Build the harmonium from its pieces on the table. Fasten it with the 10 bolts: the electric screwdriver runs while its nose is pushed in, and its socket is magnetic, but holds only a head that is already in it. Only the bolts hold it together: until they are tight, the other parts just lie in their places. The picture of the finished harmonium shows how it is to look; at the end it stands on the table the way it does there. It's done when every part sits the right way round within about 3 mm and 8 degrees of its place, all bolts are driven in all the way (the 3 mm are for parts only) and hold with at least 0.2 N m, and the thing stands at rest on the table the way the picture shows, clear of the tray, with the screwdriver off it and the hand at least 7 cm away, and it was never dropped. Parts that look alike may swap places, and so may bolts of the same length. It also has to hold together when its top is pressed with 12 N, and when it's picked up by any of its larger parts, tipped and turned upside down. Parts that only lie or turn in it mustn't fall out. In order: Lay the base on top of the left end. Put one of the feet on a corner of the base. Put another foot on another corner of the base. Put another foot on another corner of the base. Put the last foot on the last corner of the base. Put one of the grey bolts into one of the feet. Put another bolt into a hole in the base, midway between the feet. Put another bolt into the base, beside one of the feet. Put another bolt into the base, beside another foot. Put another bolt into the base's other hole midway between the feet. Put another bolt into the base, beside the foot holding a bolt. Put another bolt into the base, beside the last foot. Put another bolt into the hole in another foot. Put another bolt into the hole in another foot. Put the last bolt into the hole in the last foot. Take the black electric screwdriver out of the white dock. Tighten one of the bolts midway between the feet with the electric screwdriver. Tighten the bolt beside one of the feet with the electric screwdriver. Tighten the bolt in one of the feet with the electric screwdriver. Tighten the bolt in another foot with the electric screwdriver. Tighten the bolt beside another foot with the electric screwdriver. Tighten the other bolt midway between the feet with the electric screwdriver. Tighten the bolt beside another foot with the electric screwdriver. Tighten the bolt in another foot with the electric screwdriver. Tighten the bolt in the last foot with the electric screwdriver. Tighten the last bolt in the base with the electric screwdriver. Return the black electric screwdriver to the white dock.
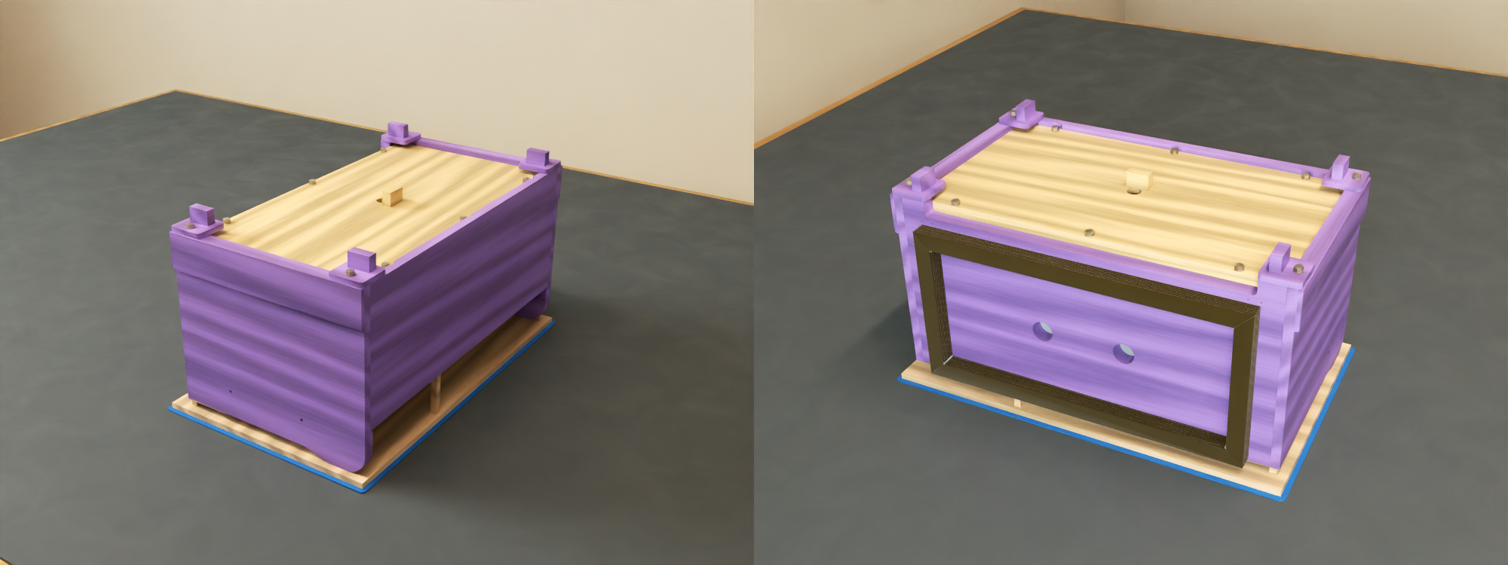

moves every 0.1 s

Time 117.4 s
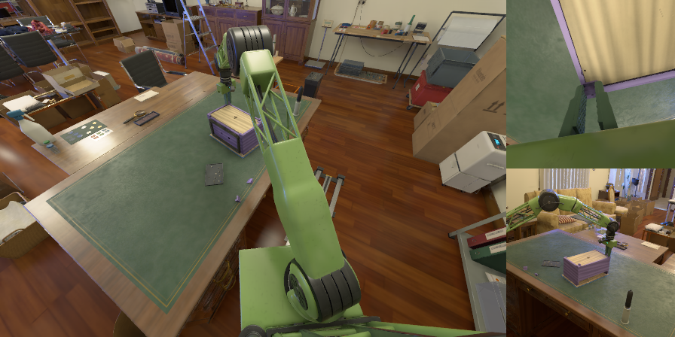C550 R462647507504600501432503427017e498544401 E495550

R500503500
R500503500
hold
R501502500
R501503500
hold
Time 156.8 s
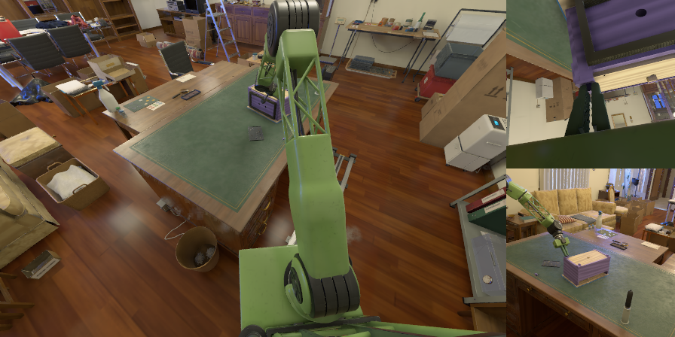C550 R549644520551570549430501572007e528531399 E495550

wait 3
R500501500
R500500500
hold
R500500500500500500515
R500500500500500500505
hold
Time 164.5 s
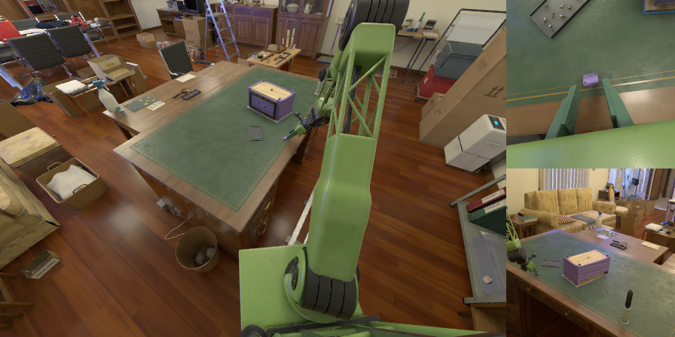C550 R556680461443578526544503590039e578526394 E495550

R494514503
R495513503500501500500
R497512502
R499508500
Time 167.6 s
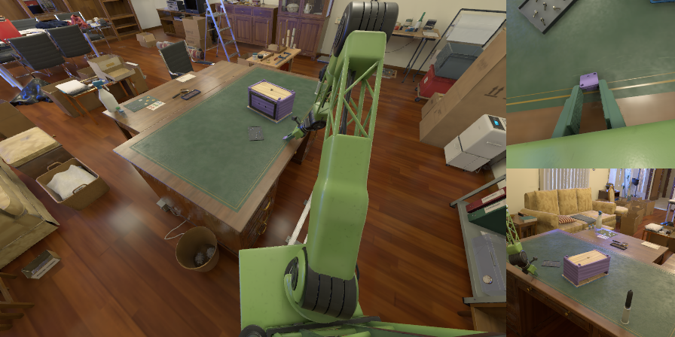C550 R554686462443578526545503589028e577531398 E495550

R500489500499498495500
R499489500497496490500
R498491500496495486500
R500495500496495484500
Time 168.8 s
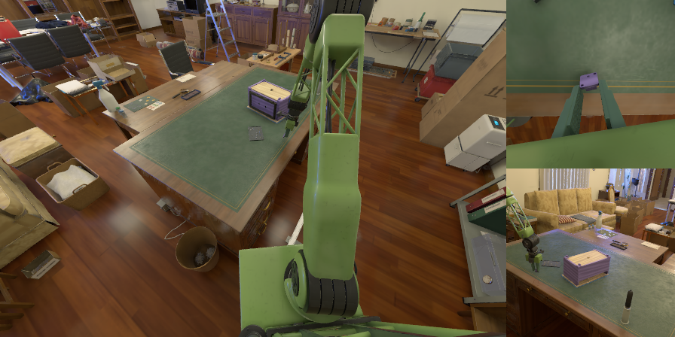C550 R554678462491599507526496596028e554522393 E495550

R500499501496495485500
R500499501496495484500
R499499501495495481500
R499499501494494479500
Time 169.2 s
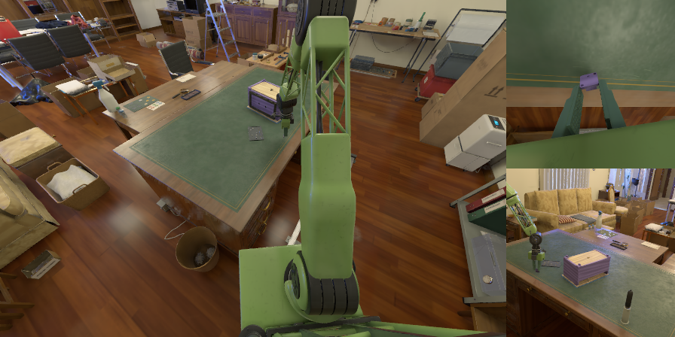C550 R554677463515599501518496598028e544523395 E495550

R499501501494493477500
R499502501493492475500
R498503502494492475500
R498505501495493479500
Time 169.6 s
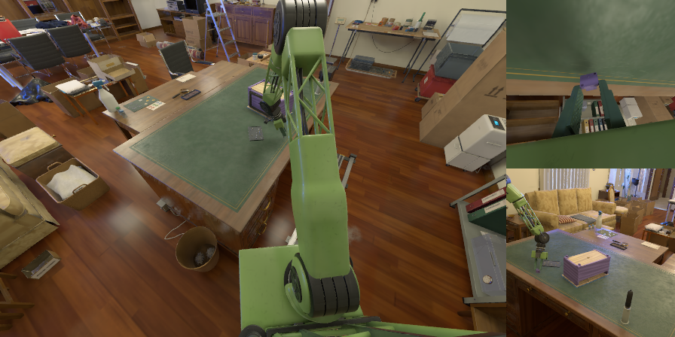C550 R554677464547588497506501600028e531530399 E495550

R499507500496495486500
R500509500498498493500
R498508500
R496506500
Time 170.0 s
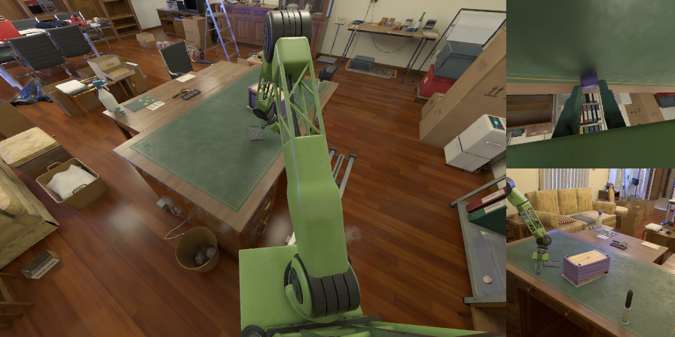C550 R553680464559581496502503600028e525536403 E495550

R494506499
R493508499
R493510499
R495511499499500500500
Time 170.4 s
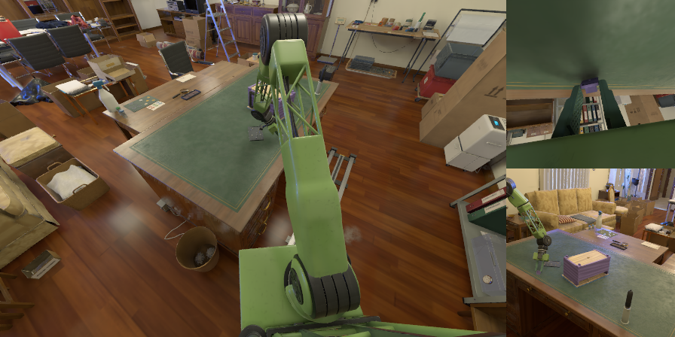C550 R550682464559581497502503600029e523538404 E495550

R497510499
R499509499
R500506499
hold
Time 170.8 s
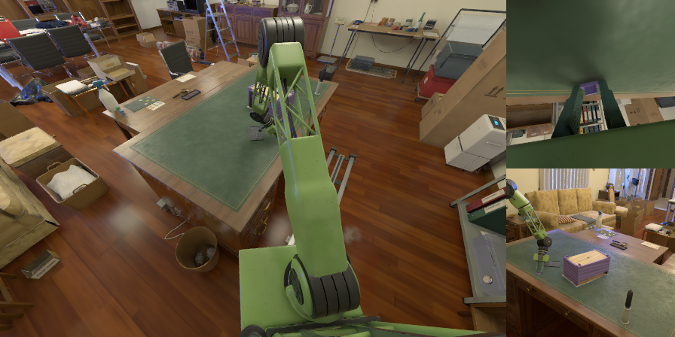C550 R549685464559580497502503600029e521540405 E495550

hold
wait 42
R500500499
R500500499500500501514
R500500500500500501507
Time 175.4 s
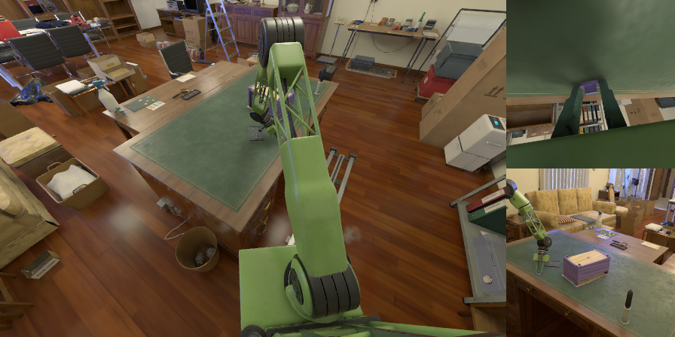C550 R549685464559581496502503600036e521540405 E495550

hold
R500500500
hold
hold
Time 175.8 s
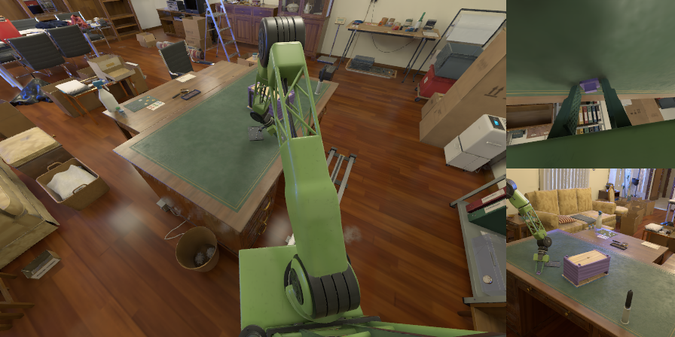C550 R549685464559581496502503600036e522540405 E495550

R500498500
R500492500
R500487500
R500485500500500502500
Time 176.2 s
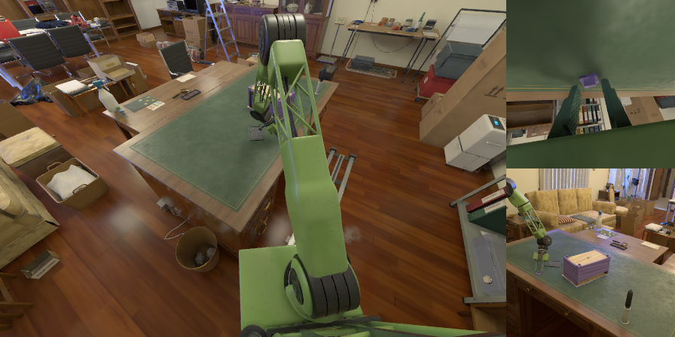C550 R549682464558581496502503600036e522538403 E495550

R500487500500500507500
R499490500500500512500
R498493500500499515500
R498495500500499517500
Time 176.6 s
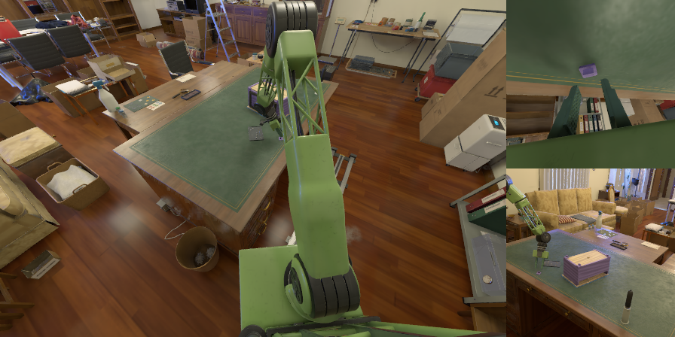C550 R549677464546589497500504600036e528531399 E495550

R498496500500500518491
R498498500500500519500
R497500500500499519500
R498499500500499518500
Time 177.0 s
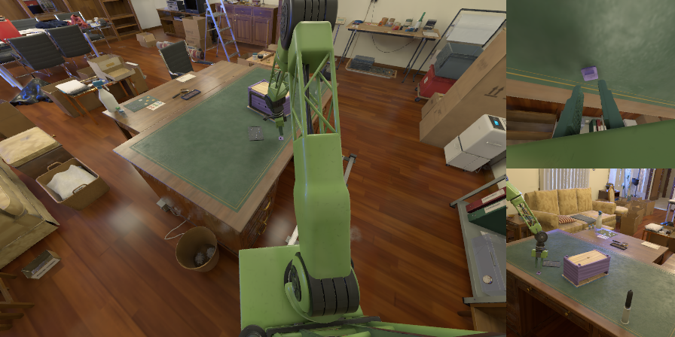C550 R548677464520598497499504600027e538525396 E495550

R498500500500499516500
R498502500500500513500
R499502500500500509500
R499501500500500506500
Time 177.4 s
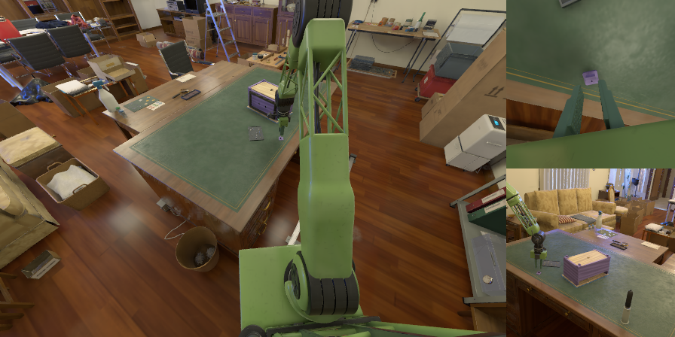C550 R547677464503600496498504600027e545524395 E495550

R499501500500500504500
R500502500500500503500
R500502500
hold
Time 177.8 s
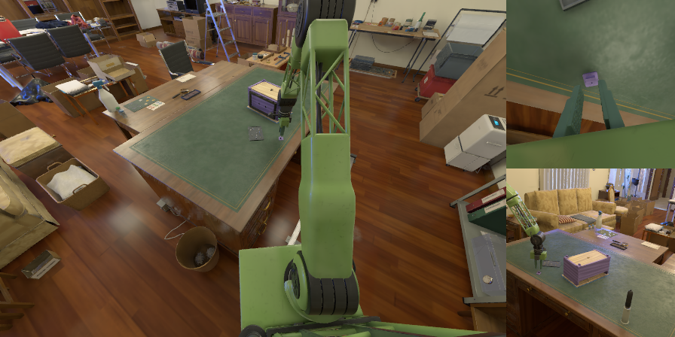C550 R547678464497600497497503600027e547524396 E495550

hold
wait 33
R500501500
R500506500500501500500
R500512500500502500500
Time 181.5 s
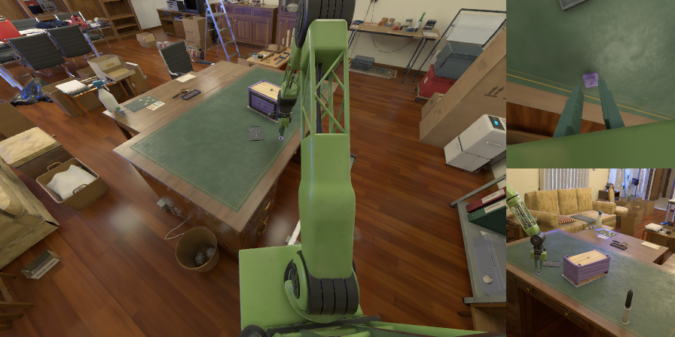C550 R547679464497600497498503600027e547525396 E495550

R499516500500503500500
R499516501500503500500
R499513501
R500510500
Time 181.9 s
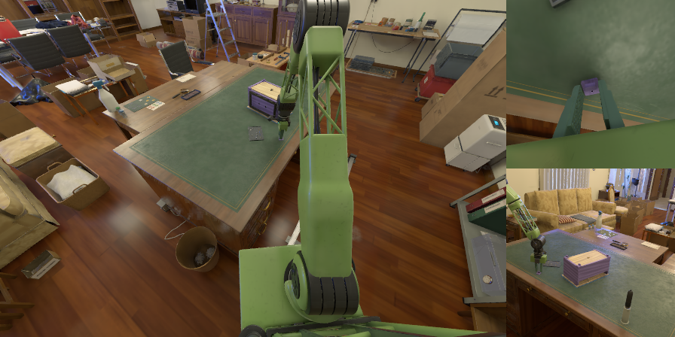C550 R547685464497600496501504600027e546529399 E495550

R500506500
R500504500
R500502500
hold
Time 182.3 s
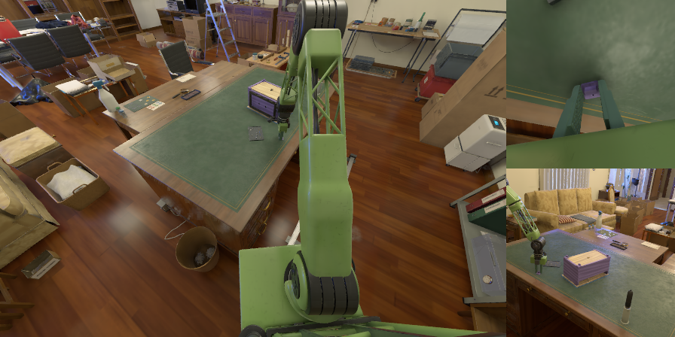C550 R547687464497600496501504600027e546530401 E495550

R500500500500500500474
hold
hold
hold
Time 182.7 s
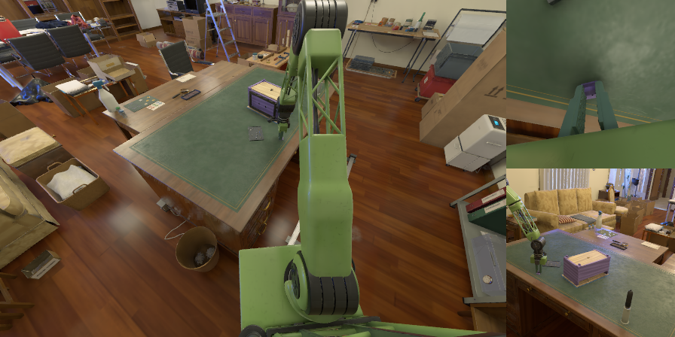C550 R547687464497600496501504600017e546530401 E495550

hold
hold
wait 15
R500495500
R500490500
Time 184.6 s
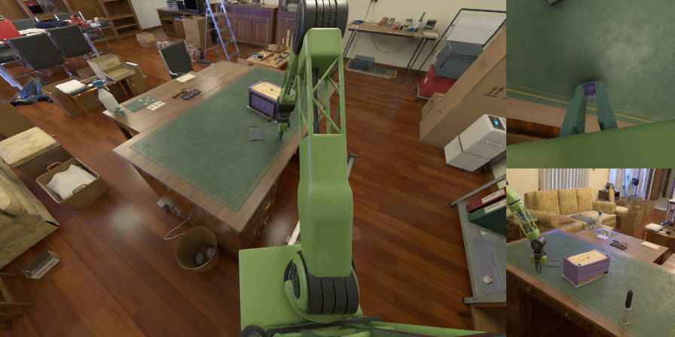C550 R547686464497600496501504600017e546530400 E495550

R500484500
R500482500
R500482500
R500485500
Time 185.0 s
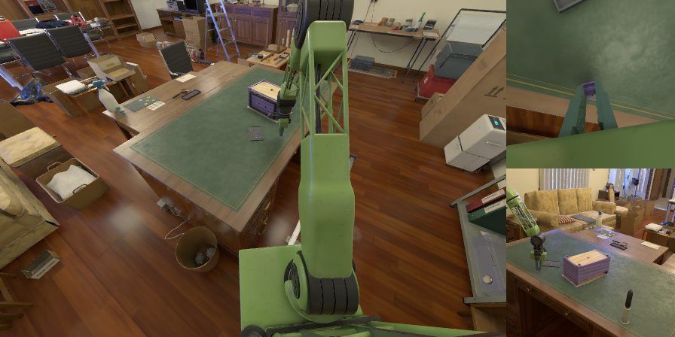C550 R547679464497600497501503600017e546525397 E495550

R500490500
R500494500
R500497500
hold
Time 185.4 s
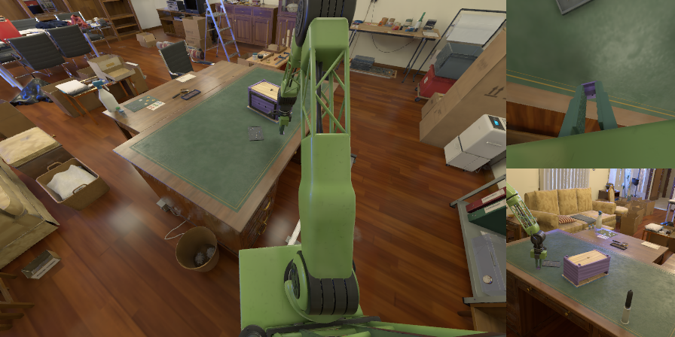C550 R547676464497600496501504600017e546524395 E495550

hold
hold
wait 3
B505497504
B514489512
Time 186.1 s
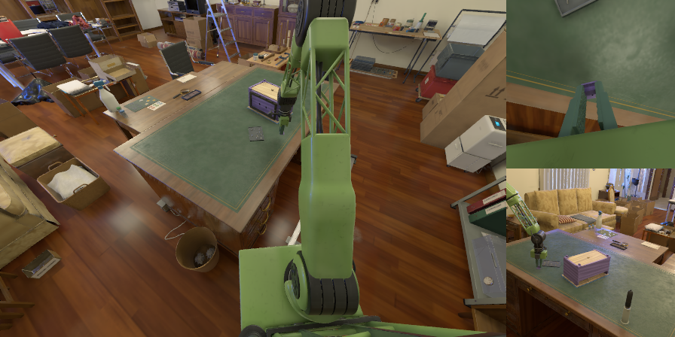C550 R547676464497600497501503600017e547523394 E495550

B525480522
B536473531
B543466538
B545461541
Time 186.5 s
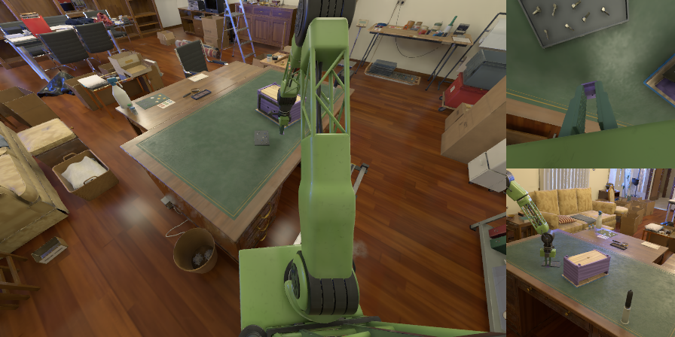C550 R547676464497600496501504600017e546524392 E495550

B545460541
B541461540
B535464535
B527471528
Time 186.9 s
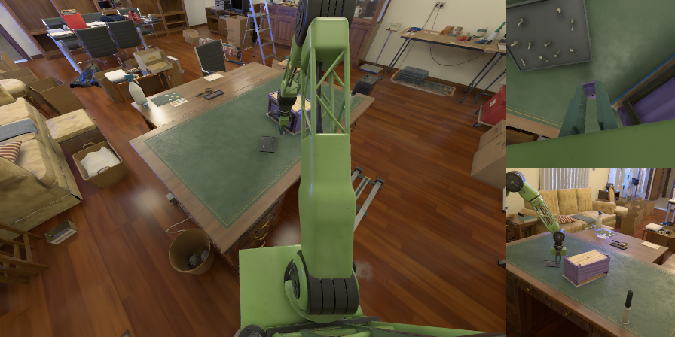C550 R547676464497600496501504600017e546524393 E495550

B517480519
R500499500501500501500 B507491509
hold
hold
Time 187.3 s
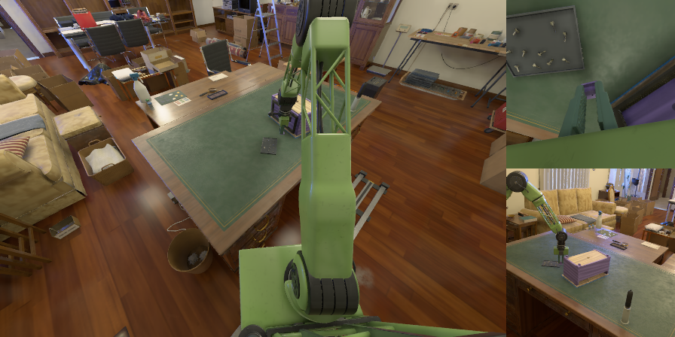C550 R547676464496600497501503600017e547523395 E495550

hold
hold
hold
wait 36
R500497502500498500500
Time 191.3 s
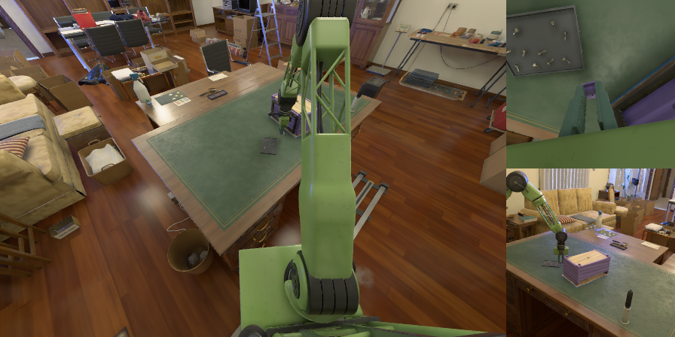C550 R547676464496600497501503600017e547523395 E495550

R499491506500494500500
R498483512500489500500
R498475519500483500500
R498468525500478500500
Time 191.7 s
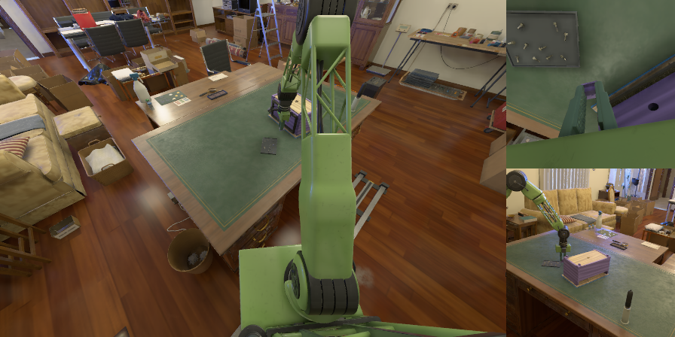C550 R547669469497600496485503599017e546522394 E495550

R498464529500474500500
R497462532500471500500
R497463533501470500500
R497465533501470500500
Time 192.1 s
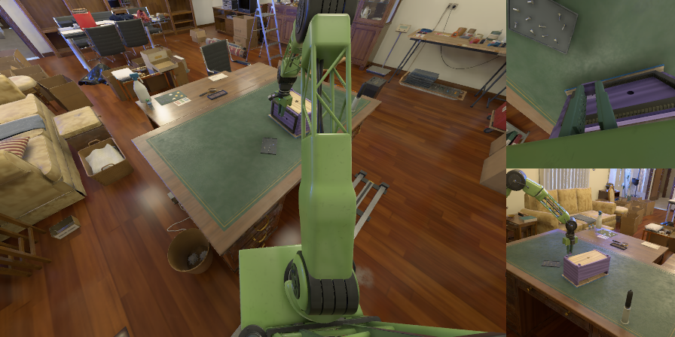C550 R547653484499600496446503584017e546521393 E495550

R496467533500470499500
R496471534500470499500
R496474533501470500500
R497477533501470500500
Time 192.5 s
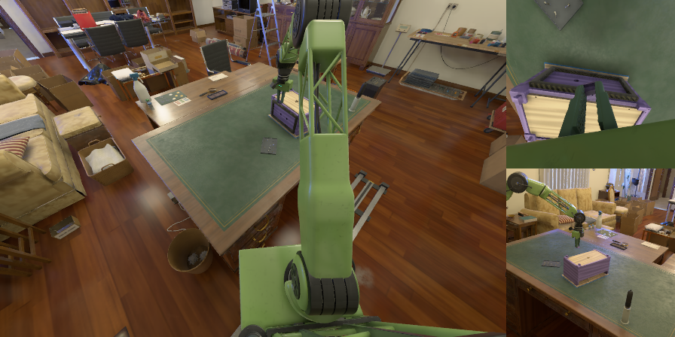C550 R546640500501600496414503552017e545526397 E495550

R496480533500469500500
R496485534500469500500
R496490534501470500500
R496495533501470500500
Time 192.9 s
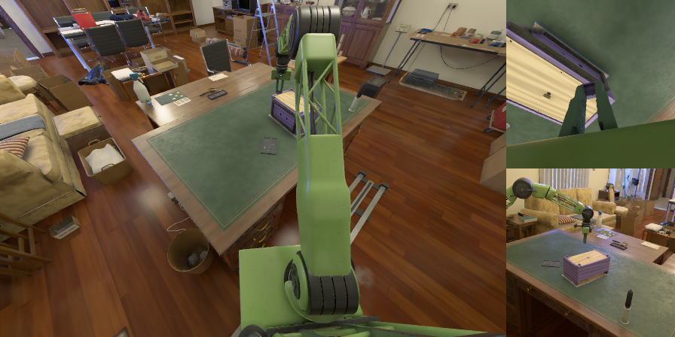C550 R544632516503600497400503508017e544535404 E495550

R496500533500470500500
R497508533500470499500
R497516533501471499500
R497522528501475500500
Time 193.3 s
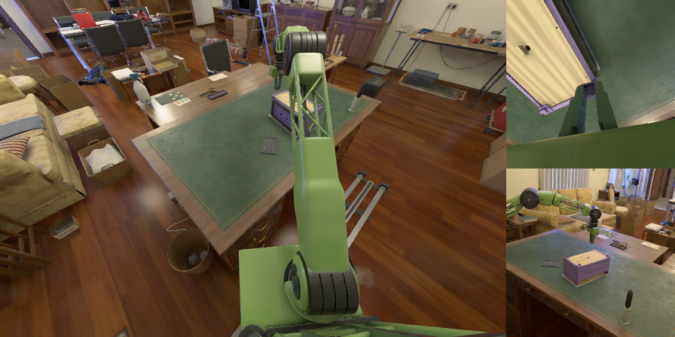C550 R542634531504600498407503464017e543552415 E495550

R497525520500483500500
R498523511500490500500
R499517505
R500511501501499500500
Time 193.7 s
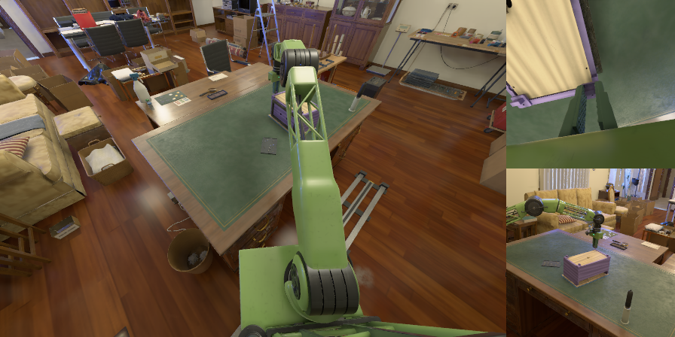C550 R541644537504600499415503448017e542563420 E495550

R500507500
R500504500
hold
hold
